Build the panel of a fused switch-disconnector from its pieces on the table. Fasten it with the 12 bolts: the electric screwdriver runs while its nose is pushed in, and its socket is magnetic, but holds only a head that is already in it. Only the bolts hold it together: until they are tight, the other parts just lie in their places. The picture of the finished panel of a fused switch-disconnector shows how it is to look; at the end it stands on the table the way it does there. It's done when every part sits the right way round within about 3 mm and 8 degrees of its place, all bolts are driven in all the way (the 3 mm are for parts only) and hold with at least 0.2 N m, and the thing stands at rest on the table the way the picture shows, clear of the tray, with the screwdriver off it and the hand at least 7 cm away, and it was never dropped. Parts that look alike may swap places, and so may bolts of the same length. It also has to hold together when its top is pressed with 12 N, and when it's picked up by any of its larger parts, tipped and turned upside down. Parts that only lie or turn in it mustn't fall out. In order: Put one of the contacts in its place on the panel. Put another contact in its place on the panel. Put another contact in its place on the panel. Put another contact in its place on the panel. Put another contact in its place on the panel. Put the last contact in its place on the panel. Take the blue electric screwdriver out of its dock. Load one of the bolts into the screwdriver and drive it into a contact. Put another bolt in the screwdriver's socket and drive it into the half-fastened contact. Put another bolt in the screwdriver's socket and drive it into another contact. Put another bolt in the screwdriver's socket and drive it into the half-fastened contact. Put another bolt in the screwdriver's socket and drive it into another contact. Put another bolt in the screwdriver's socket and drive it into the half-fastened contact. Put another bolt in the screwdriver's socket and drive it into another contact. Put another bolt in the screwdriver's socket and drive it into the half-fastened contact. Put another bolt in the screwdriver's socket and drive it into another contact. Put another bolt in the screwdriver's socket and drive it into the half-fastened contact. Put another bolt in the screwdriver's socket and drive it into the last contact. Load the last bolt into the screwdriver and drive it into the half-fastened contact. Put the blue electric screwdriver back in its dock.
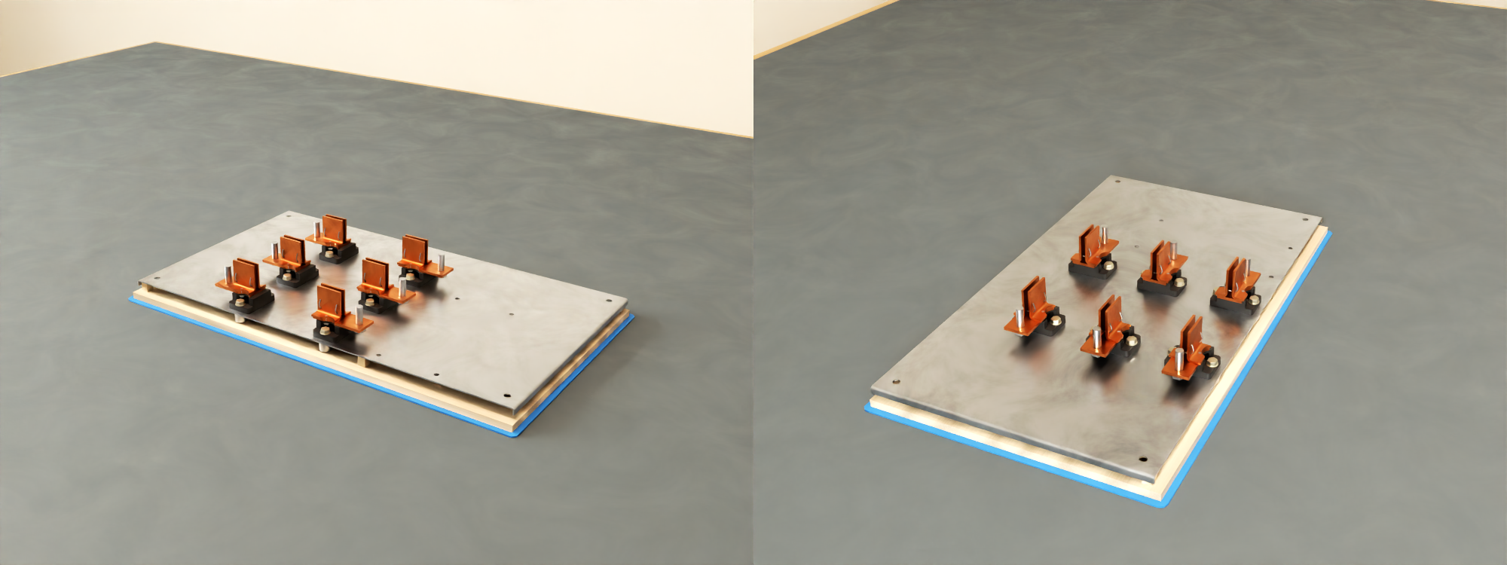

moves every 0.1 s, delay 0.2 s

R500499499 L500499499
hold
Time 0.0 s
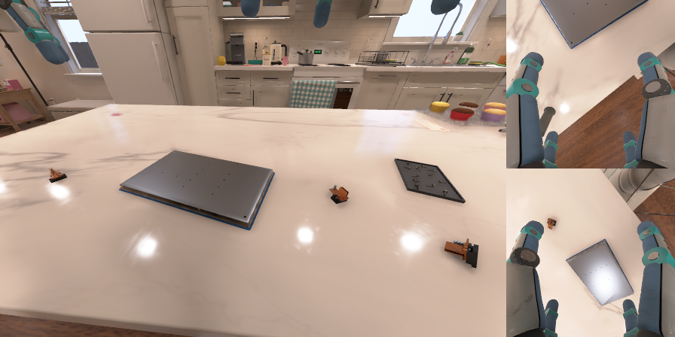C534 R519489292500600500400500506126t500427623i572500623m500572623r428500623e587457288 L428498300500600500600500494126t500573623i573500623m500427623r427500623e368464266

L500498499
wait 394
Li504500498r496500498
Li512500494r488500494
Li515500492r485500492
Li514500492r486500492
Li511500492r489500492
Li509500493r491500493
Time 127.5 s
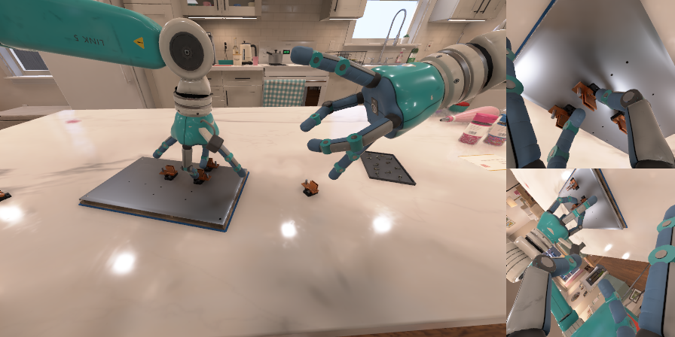C534 R519521305412547508499514401032t500477623i594500611m500523623r404500608e626499259 L469550327487599505481503402022t500517624i596500608m500482623r404500609e409483301

L500475500
L500478500
L500484499
L500491499
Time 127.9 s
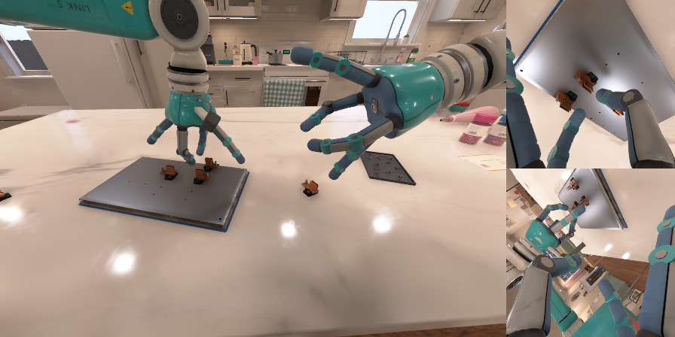C534 R521520309412547508498514401032t500477623i594500611m500523623r404500608e627498262 L471540331488599505481503402022t500517624i596500608m500482623r404500609e410477306

hold
L500497500
hold
L500498499
hold
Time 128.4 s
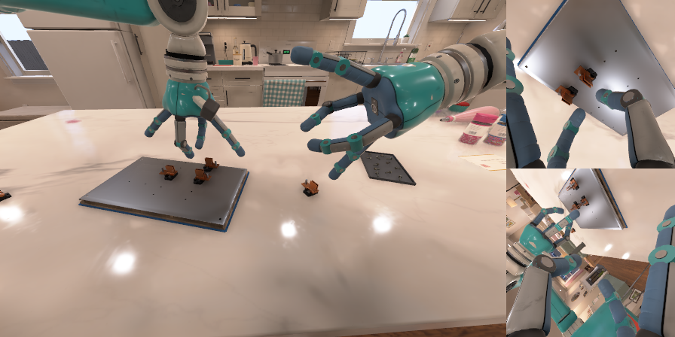C534 R519521305412547508499514401032t500477623i594500611m500523623r404500608e626499259 L469538327487599505481503402022t500517624i596500608m500482623r404500609e408477301

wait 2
R499498500 L499498499 B500500503
R497498500500499500500 L496498498500499500500 B500500509
R494498501500498500500 L492498497500498500500 B499500518
R489499501500497500500 L487499496500497500500 B499500527
R486499500500496500500e490500513 L485499495500496500500 B499501534
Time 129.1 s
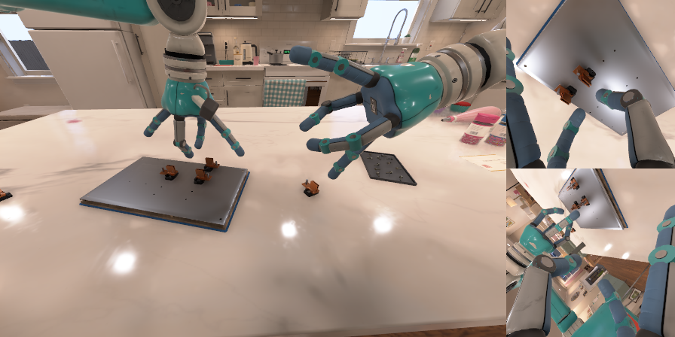C534 R518521305412547506501514401032t500477623i594500611m500523623r404500608e624499262 L467538326487599505483503401022t500517624i596500608m500482623r404500609e405476299

R486499502500496499500 L483499496500496500500 B498502541
R487498503500496500500 L484499496500497500500 B498504548
R487498501501497500500 L485497495500497500500 B498505555
R486498501500497500500 L485498496500497500500 B498507559
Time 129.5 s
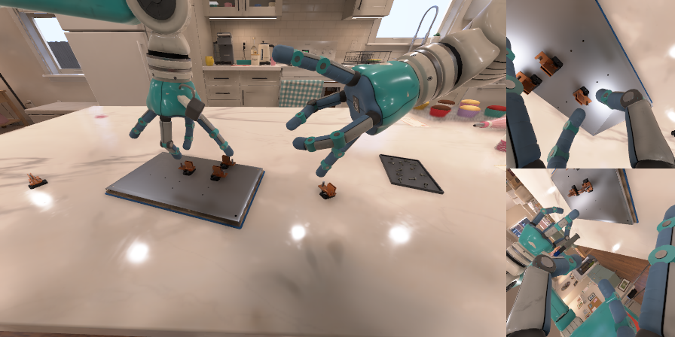C534 R510521307412547499509514401032t500477623i594500611m500523623r404500608e618500273 L458538324487599504491503400022t500517624i596500608m500482623r404500609e396476294

R487499502500498500500 L485499496500497500500 B497509566
R487499501500498500500 L485499496500497500500 B497511571
R487498500500497500500 L485498495 B497513576
R487498501500497500500 L486498496500498500500 B498516580
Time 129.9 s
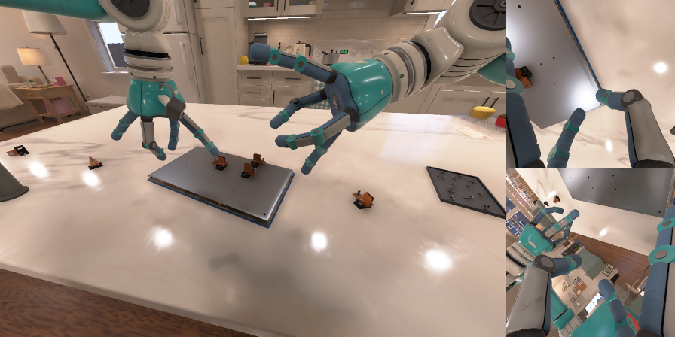C533 R501520312412547491518514403032t500477623i594500611m500523623r404500608e613500283 L448537324487599503500503400022t500517624i596500608m500482623r404500609e390474292

R487499501 L487499497500498500500 B498518583
R488499500500499500500 L487499497500498500500 B498521584
R491498499500499500500 L490499497 B499523586
R491498499 L490498497500499501500 B500526591
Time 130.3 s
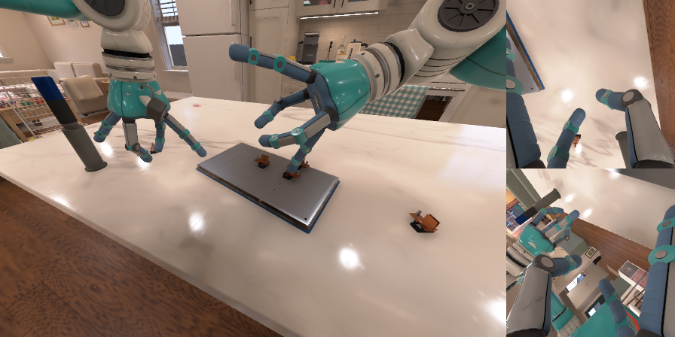C535 R493519308413547487521514403032t500477623i594500611m500523623r404500608e605500283 L440536318487599502504503400022t500517624i596500608m500482623r404500609e383473285

R490499500500499500500 L490499499 B501528588
R495499500 L494498500 B501531583
R499498499500501500500 L499498502500501500500 B502534573
R503498500500503500500 L505499505500502500500 B501537566
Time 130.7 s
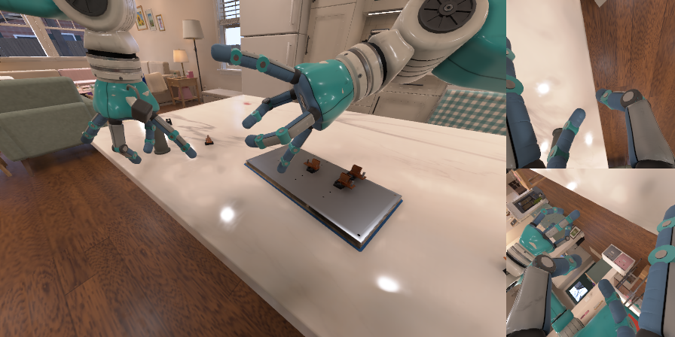C534 R494521307413547487522514403032t500477623i594500611m500523623r404500608e604502287 L440538317486599502504503400022t500517624i596500608m500482623r404500609e382474280

R504499500500503500500 L506499505500503500500 B501540561
R504499499500503500500 L505498504500503500500 B501542560
R499498499 L500498503 B501545556
R501499499500502500500 L503499504500502500500 B501548542
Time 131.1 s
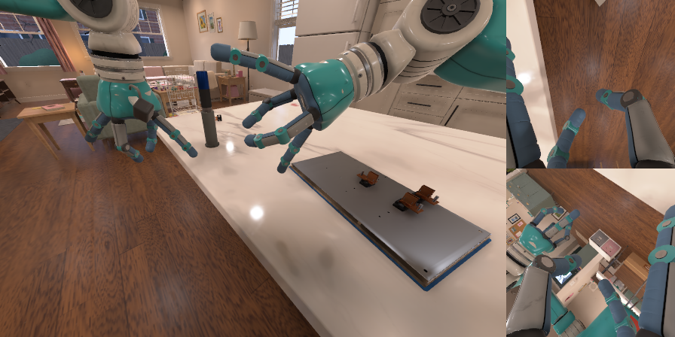C534 R494518305412547492517514402032t500477623i594500611m500523623r404500608e605499282 L441535318486599503499503400022t500517624i596500608m500482623r404500609e382472281

R507499499500504500500 L510498505500504500500 B500550533
R509498498500504500500 L511498505500504500500 B499551530
R505498498500503500500 L506498504500503500500 B499553530
R500498498 L501498501 B499554529
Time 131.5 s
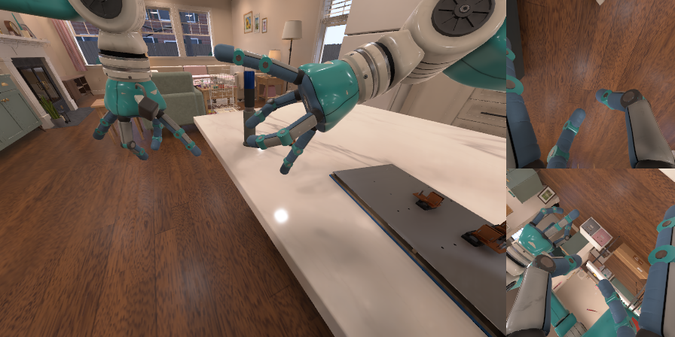C534 R498523309412547499508514401032t500477623i594500611m500523623r404500608e610503278 L446540326487599504490502400022t500517624i596500608m500482623r404500609e388477294

R500498499500501500500 L501499502501501500500 B499556516
R508499499500503500500 L511499505500504500500 B499558499
R514498497501505500500 L517497505500505500500 B498558497
R510498496501504500500 L513497503
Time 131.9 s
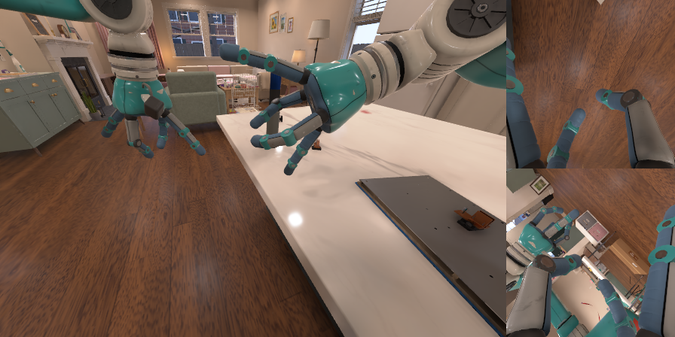C534 R501522305412547503504514401032t500477623i594500611m500523623r404500608e613502269 L450540325487599505485503401022t500518624i596500608m500482623r404500609e392476294

R504499498 L505499502500501500500
L501499500500501500500
R500498499
R499498499 L498499498
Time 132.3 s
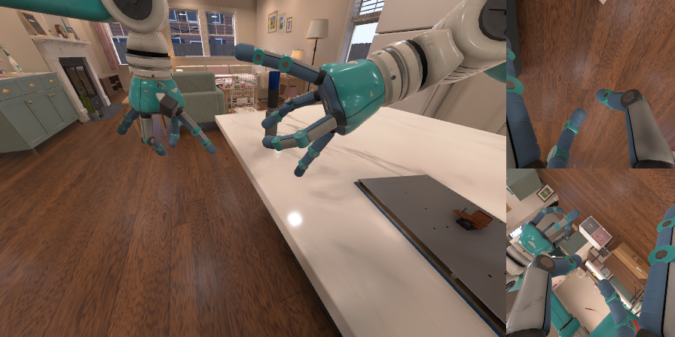C534 R504522304412547508499514401032t500477623i594500611m500523623r404500608e616501266 L454539326487599505481502402022t500518624i596500608m500482623r404500609e395477295

R498499500 L498499498
L499499499
hold
hold
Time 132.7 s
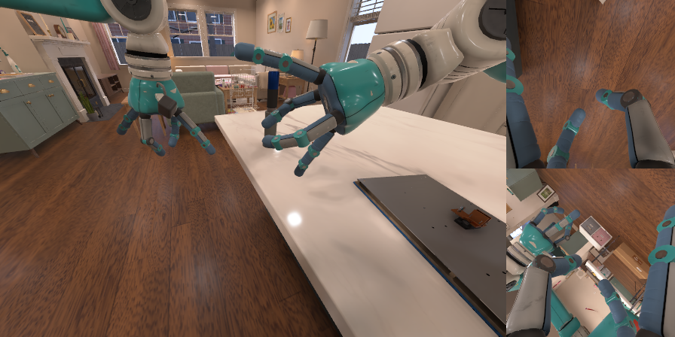C534 R504522304412547507499514401032t500477623i594500611m500523623r404500608e615501267 L453539326487599505481503402022t500518624i596500608m500482623r404500609e395477295

hold
B500500500
hold
hold
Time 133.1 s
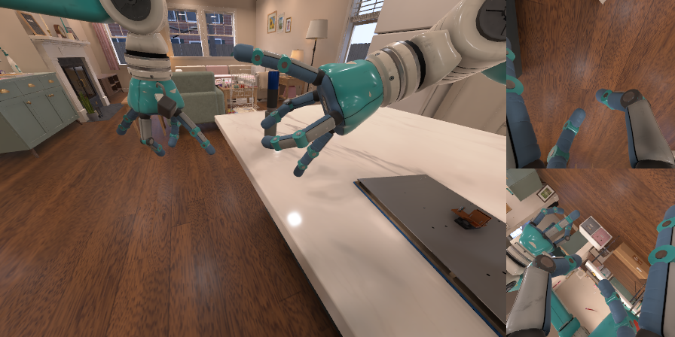C534 R504522304412547508499514401032t500477623i594500611m500523623r404500608e616502266 L454540326487599505481503402022t500518624i596500608m500482623r404500609e395477295

R497499501500499500500 L496499498500499500500
L497497497
R501498498500500500500 L501498499500500500500
R502499500500501500500 L503499501500501500500 B501500501
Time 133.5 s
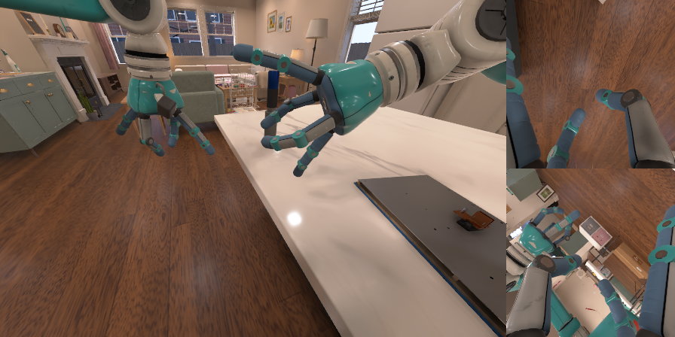C534 R503522303412547507500514401032t500477623i594500611m500523623r404500608e615502266 L452539325487599505482503402022t500518624i596500608m500482623r404500609e394476293

R500499500 L500499500 B511501505
R497498499500499500500 L496498498500499500500 B526501509
R495499502 L494500500 B540501509
B550500509
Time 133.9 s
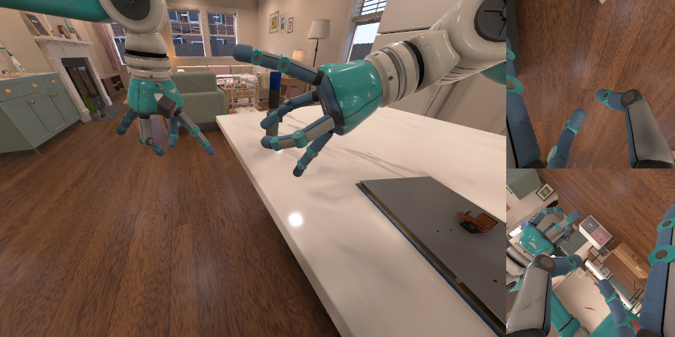C534 R501522306412547506502515401032t500477623i594500611m500523623r404500608e613502275 L451539327487599505483503401022t500518624i596500608m500482623r404500609e392477296

R500500502500499500500 L499500500500499500500 B555500513
R498498498 L496498496 B555501515
R496498498 L495498497 B549501512
R499498498 L500498500 B540502505
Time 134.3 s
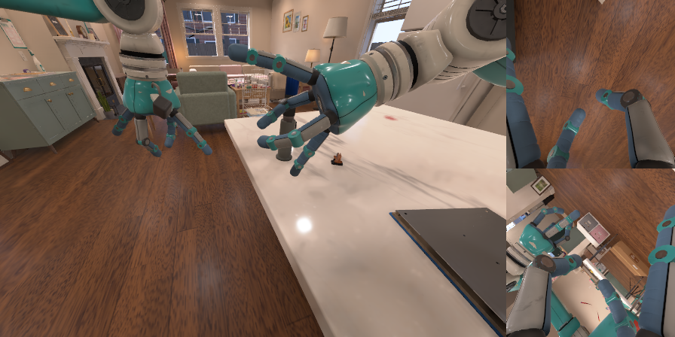C534 R504520311412547503504514401032t500477623i594500611m500523623r404500608e616500281 L453537330487599505485503401022t500518624i596500608m500482623r404500609e394474299

R504498497500502500500 L507497501500502500500 B527502497
R508498497500503500500 L510497501500503500500 B512503487
R512498496501504500500 L514497502500504500500 B502503475
R515498495501504500500 L518497504501504500500 B499502467
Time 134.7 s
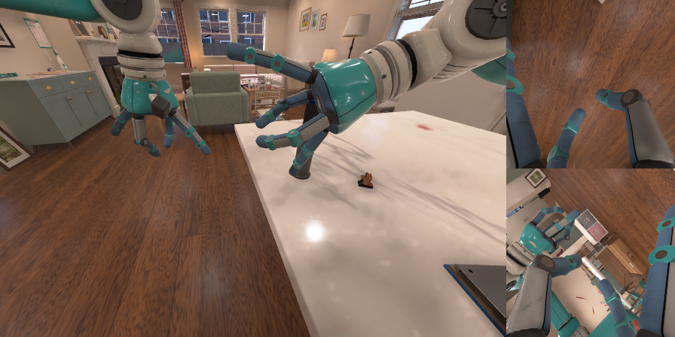C534 R506521307412547509497514401032t500477623i594500611m500523623r404500608e617500267 L457538330487599505479502402022t500518624i596500608m500482623r404500609e397475300

R516499497500505500500 L520499506501504500500 B499501456
R517499499500505500500 L522500507500505500500 B499500447
R515498497500504500500 L519498504500504500500 B499498449
R508498498500501500500 L508498500 B500496461
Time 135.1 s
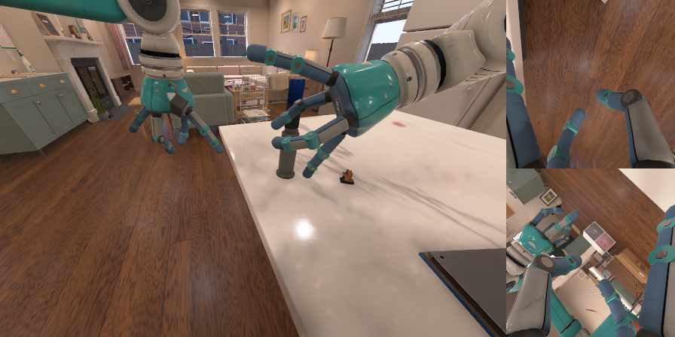C534 R514527304414547517488514402032t500477623i594500611m500523623r404500608e624505254 L466544331488599506471503404022t500518624i596500608m500482623r404500609e408482305

R496499500500497500500 L493499496500498500500 B500494479
R486499503500495500500 L482499494500495500500
R483498501500494500500 L479498491500494500500
R487498500500496500500 L484498492500496500500
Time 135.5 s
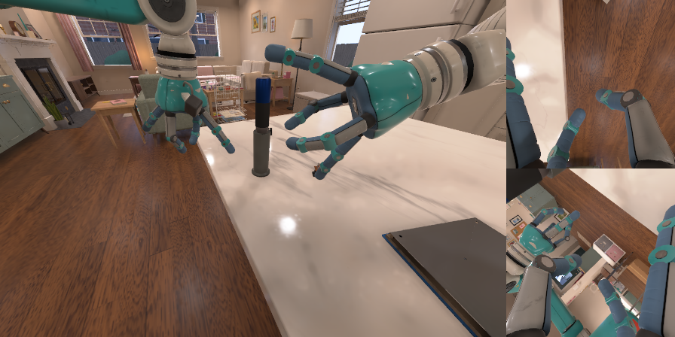C533 R513519311413547513493514401032t500477623i594500611m500523623r404500608e623497268 L464536336487599506475502403022t500518624i596500608m500482623r404500609e404474306

R493499500500498500500 L491499496500498500500
R497499500500499500500 L495499498500499500500
R498498499500499500500 L498498498500499500500
R499498499
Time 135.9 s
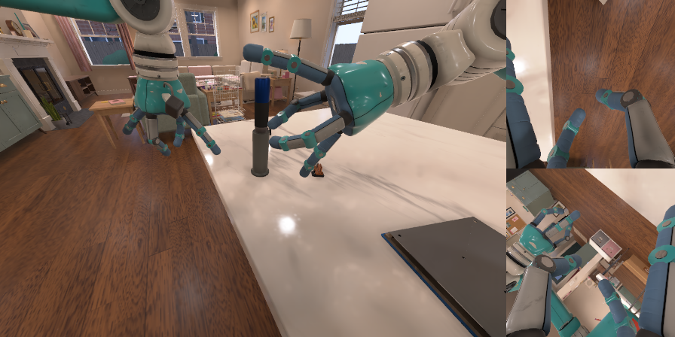C533 R509519311412547509497514401032t500477623i594500611m500523623r404500608e620498271 L459536334487599505479502402022t500518624i596500608m500482623r404500609e400473304

hold
hold
hold
B500500500
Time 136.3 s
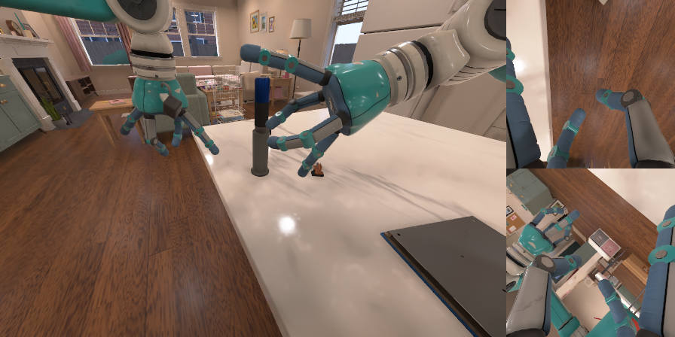C533 R509519311412547508498514401032t500477623i594500611m500523623r404500608e619498271 L459536334487599505480502402022t500518624i596500608m500482623r404500609e399473304

hold
hold
hold
hold
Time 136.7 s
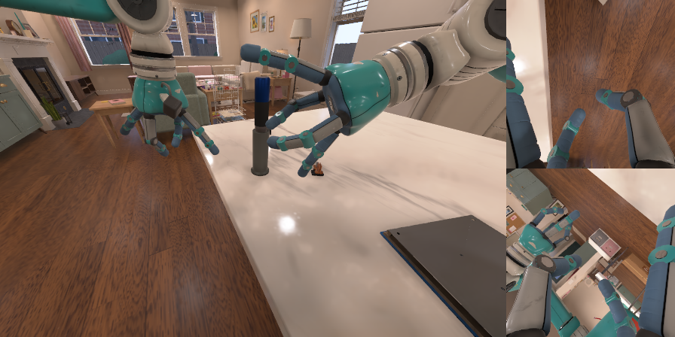C533 R509518311412547509498514401032t500477623i594500611m500523623r404500608e619498271 L459536333487599505480503402022t500518624i596500608m500482623r404500609e400473304

hold
hold
hold
hold
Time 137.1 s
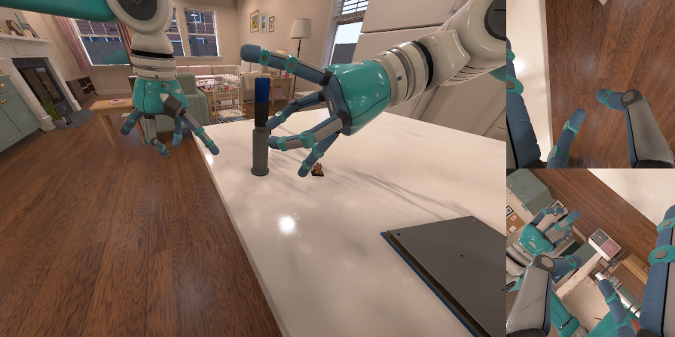C533 R509519311412547508498514401032t500477623i594500611m500523623r404500608e619498271 L459536333487599505480502402022t500518624i596500608m500482623r404500609e400473304

hold
hold
hold
hold
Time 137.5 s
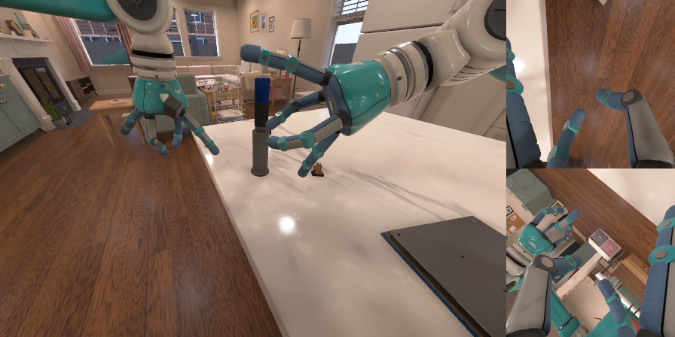C533 R509519311412547508498514401032t500477623i594500611m500523623r404500608e619498271 L459536333487599505480502402022t500518624i596500608m500482623r404500609e400473304

hold
hold
R502499498499500499500t500502499m500498499
R507500497497501499500t500510496i501500499m500487494r502500502
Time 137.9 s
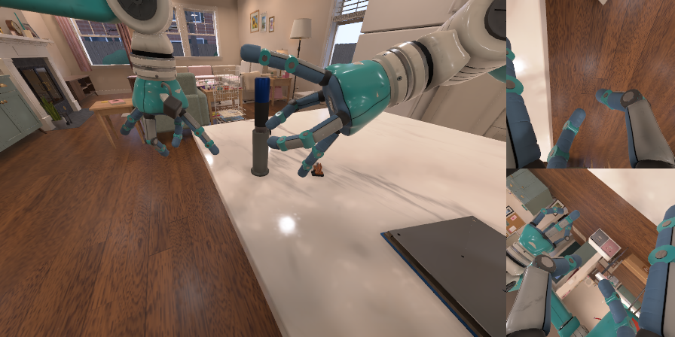C533 R509519311412547508498514401032t500477623i594500611m500523623r404500608e619498271 L459536333487599505480502402022t500518624i596500608m500482623r404500609e400473304

R516501495494503497500t500521489i499500500m500472484r504500503
R528503492490505495500t500527481i497500502m500463471r505500504
R535504491486507492500t500522484i496500503m500470476r505500504
R535505493483508490500t500512493i497500503m500484489r505500504
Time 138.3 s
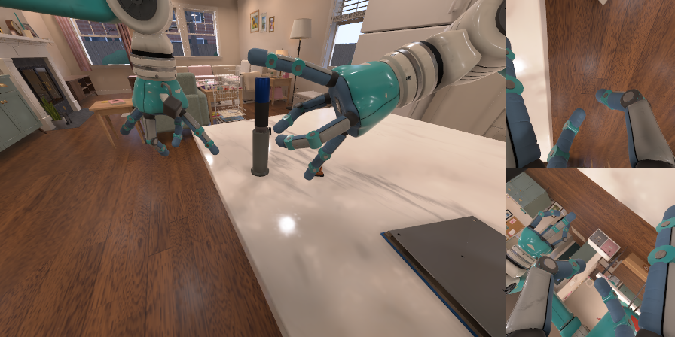C533 R514520310414551508495508400000t500492616i591500613m500505614r407500611e624496268 L459536334487599505480502402022t500518624i596500608m500482623r404500609e400473304

R531505498479512488500t500509496i498500501m500488494r505500504
R526506505474516485500t500488507i510500492m500516510r494500495
R521506511472519482500t500489505
R517506515473522480500t500491504i508500494m500516508e489474521
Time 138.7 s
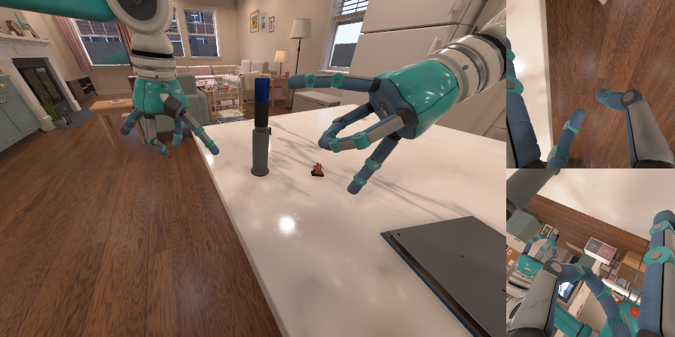C533 R528523308424565504479481404000t500493618i586500617m500501614r412500615e629487266 L459536334487599505480502402022t500518624i596500608m500482623r404500609e399473304

R515506516475525479500i503500497
R515506517476527478500
R514506516477529477500i501500499
R514506516481529477500t500499500
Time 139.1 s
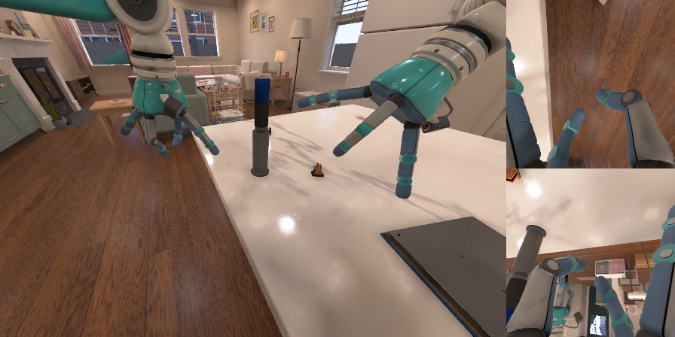C533 R538528315449586496436459436020t500483623i595500609m500517623r404500609e623478275 L459536333487599505480502402022t500518624i596500608m500482623r404500609e400473304

R514506516484530476500
R515506516486532475500 L500498499
R512507518489530476500
R508507521493526480500t500500501e469491519
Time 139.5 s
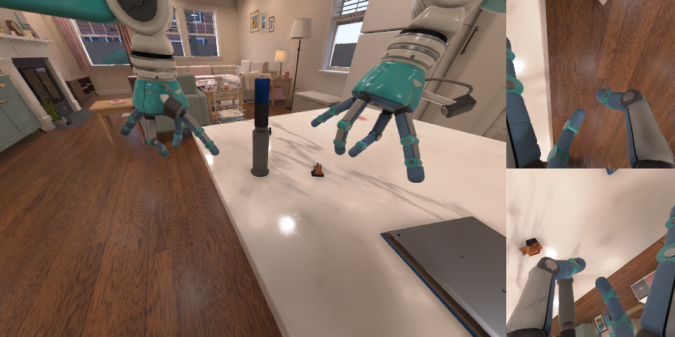C533 R545532322478597488405476483022t500482623i596500608m500518623r404500609e613472284 L459536333487599505480502402022t500518624i596500608m500482623r404500609e400473304

R502507527496519485500
R496507535498511491500
R492509536499505496500
R491511532500502498500
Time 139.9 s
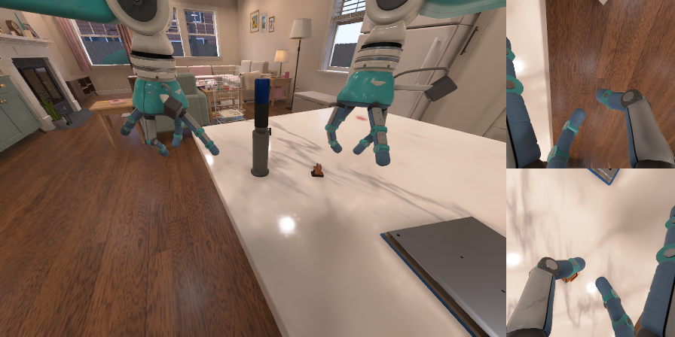C534 R547540328495599483401497511022t500482623i596500608m500518623r404500609e599476288 L458541329487599505480502402022t500518624i596500608m500482623r404500609e399478299

R493514522
R495516511
R497515504
R498511500
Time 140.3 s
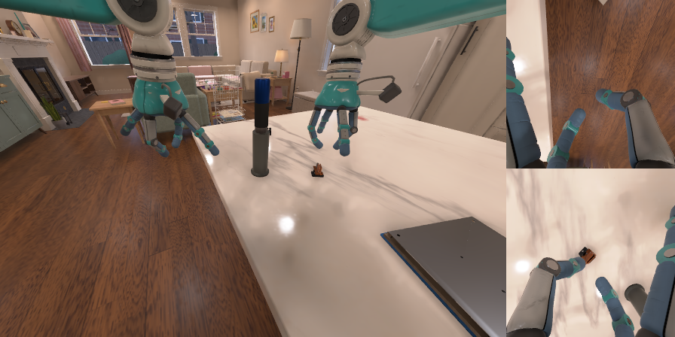C534 R544547340498598482401500514022t500482624i596500608m500518623r404500609e586480292 L458541329487599505480502402022t500518624i596500608m500482623r404500609e399478299

R500505499
hold
R500499499
hold
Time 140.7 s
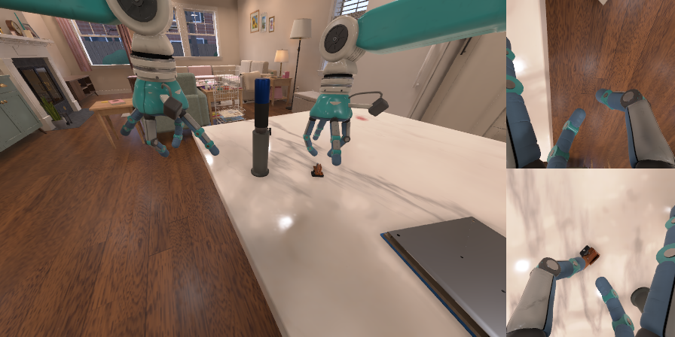C534 R543550341498598483401500513022t500482624i596500608m500518623r404500609e585482292 L459541329487599505480502402022t500518624i596500608m500482623r404500609e399478299

hold
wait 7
R500500499
R499505497500499500500
R498511496
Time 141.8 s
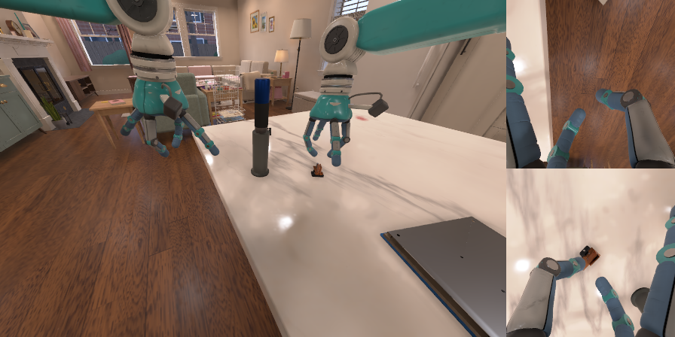C534 R543551341498599483401500513022t500482624i596500608m500518623r404500609e585483292 L458541329487599505480502402022t500518624i596500608m500482623r404500609e399478299

R498514495500499500500
R499514496
R500510497500499500500
R500505498
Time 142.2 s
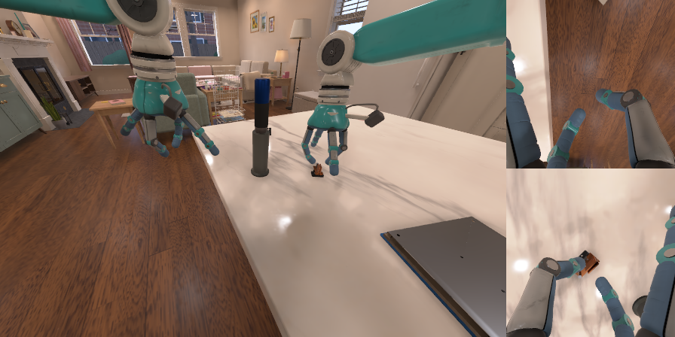C534 R543557339498598483401500512022t500482624i596500608m500518623r404500609e585486291 L459541329487599505480502402022t500518624i596500608m500482623r404500609e399478299

R500501498
R500500499
hold
R500499499t500506500m500495500
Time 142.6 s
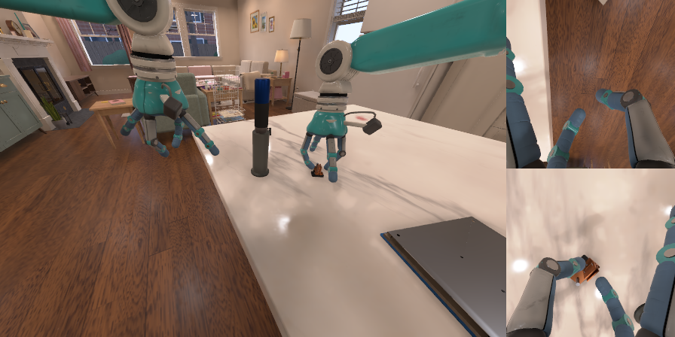C534 R543559339498598483401500511022t500482624i596500608m500518623r404500609e585487291 L459541329487599505480502402022t500518624i596500608m500482623r404500609e399478299

hold
Rt500506500m500495500
Rt500506500m500495500
Rt500506500m500495500
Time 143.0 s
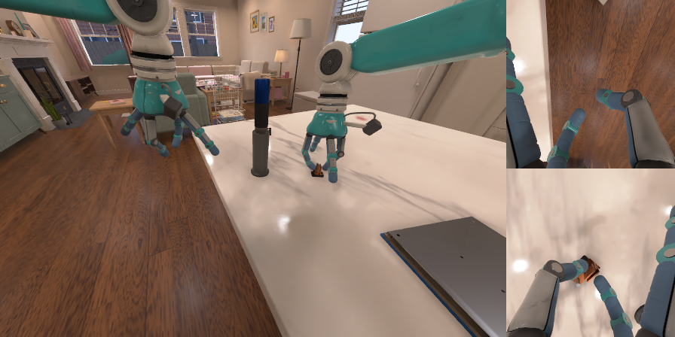C534 R543559339498598483401500511011t500489624i596500608m500513623r404500609e585487291 L459541329487599505480502402022t500518624i596500608m500482623r404500609e399478299

Rt500506500m500495500
Rt500506499m500494499
R500499499t500503498m500496498
Rt500506496i496500503m500491495r502500502
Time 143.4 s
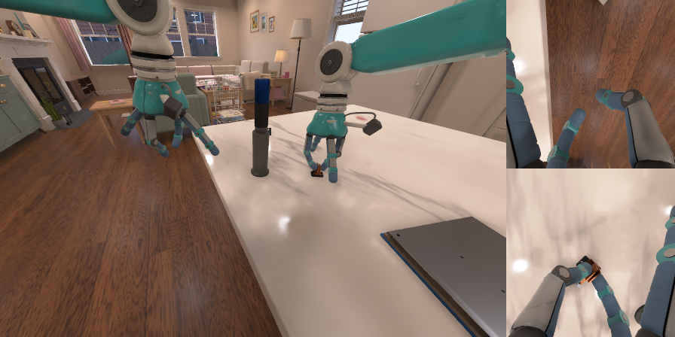C534 R543559339498598483401500511003t500493625i596500608m500510624r404500609e585487291 L459541329487599505480502402022t500518624i596500608m500482623r404500609e399478299

Rt500507495i495500504m500490494r504500504
Rt500508496i495500504r505500504
Ri495500504r505500504
Ri495500504r505500504
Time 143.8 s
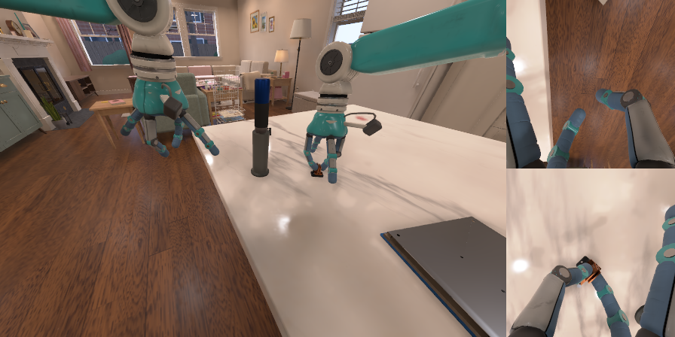C534 R543559339498598483401500511002t500494623i592500612m500509623r407500611e585487291 L459541329487599505480502402022t500518624i596500608m500482623r404500609e399478299

Ri494500504r505500504
Ri494500504r506500504
Ri494500504r504500503
Ri494500503r503500502
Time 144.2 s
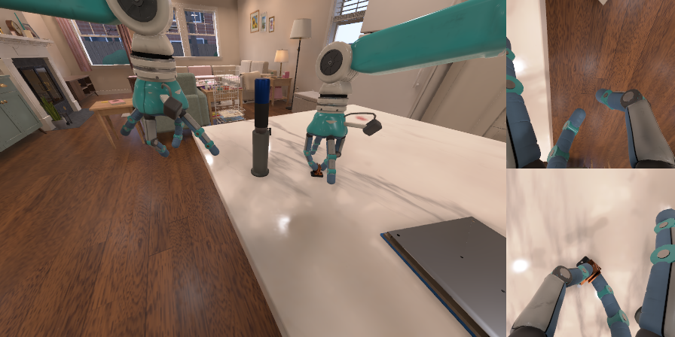C534 R543559339498598483401500511002t500494624i585500617m500509623r414500617e585487291 L459541329487599505480502402022t500518624i596500608m500482623r404500609e399478299

Rr502500501
Rr501500500
Ri499500501r501500500
Rr502500501
Rr504500502
Rm500490495r504500502
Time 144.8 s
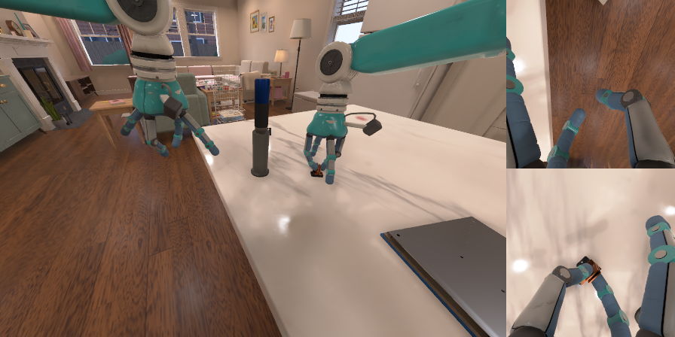C534 R543559339498598483401500511002t500494624i580500620m500509623r417500618e585487291 L459541329487599505480502402022t500518624i596500608m500482623r404500609e399478299

hold
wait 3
Rt500507496
hold
R500496499 L500496499
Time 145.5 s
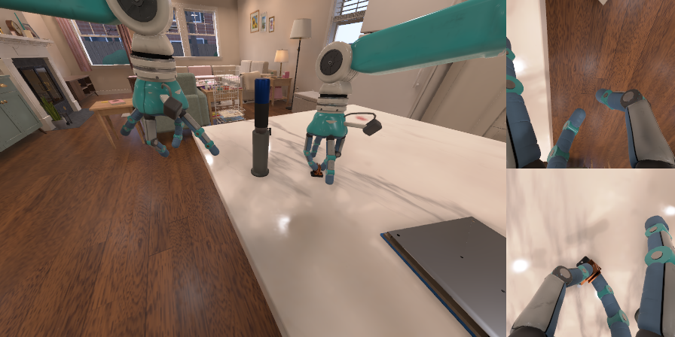C534 R543559339498598483401500511002t500494624i579500620m500509623r421500620e585487291 L459541329487599505480502402022t500518624i596500608m500482623r404500609e399478299

R500492499 L500491499
R500484500e502489502 L500482499
R500475500 L500471499
R499467499 L500462499
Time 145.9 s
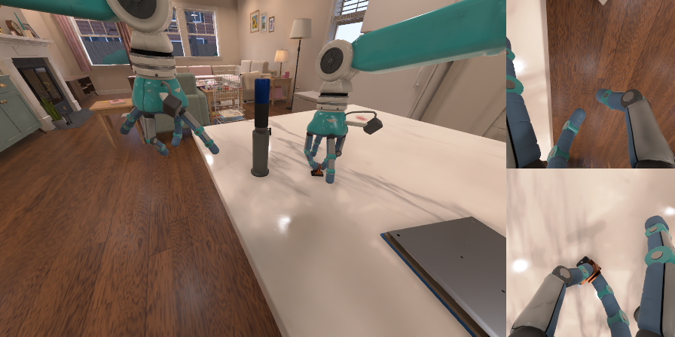C534 R543557339498598483401500511002t500494624i579500620m500510623r421500620e585485291 L459539329487599505480502402022t500518624i596500608m500482623r404500609e399477299

R499462499 L500457499
R500466499 L500455499
R500475498 L500454499
R500485498 L500456500
